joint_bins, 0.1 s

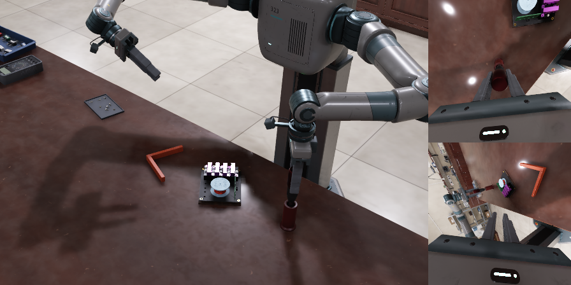R joints 91 65 -91 100 -33 65 -141, 553 -223 277, -10 86 -50, -36 -50 -79, 18. L joints 92 56 -90 103 -88 91 -6, 597 351 164, 0 0 -100, -79 -61 0, 38. Torso joints 652. Base. Camera 1709 943 1217, -63 -50 -60, -63 77 2

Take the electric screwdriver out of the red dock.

130 133 125 132 121 124 140 37 132 127 130 126 131 133 127 55 128 128 128 128
